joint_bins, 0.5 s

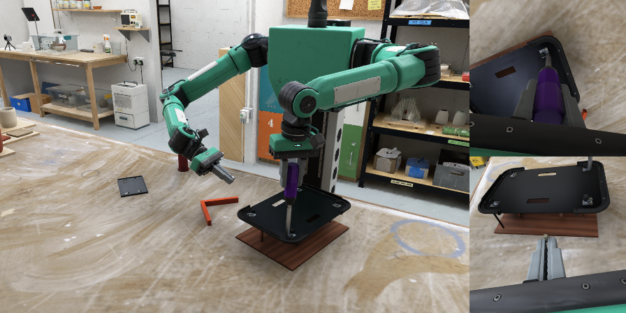R joints 54 39 -71 88 -59 47 -72, 610 -54 125, 0 89 -45, 100 0 -1, 2. L joints 97 27 -105 65 -77 82 79, 737 201 237, -3 -3 -100, 67 -74 0, 29. Torso joints 657. Base. Camera 1539 510 650, -80 -47 -38, -51 86 1

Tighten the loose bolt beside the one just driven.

128 128 128 128 128 128 128 9 131 128 129 128 129 131 128 0 128 128 128 128
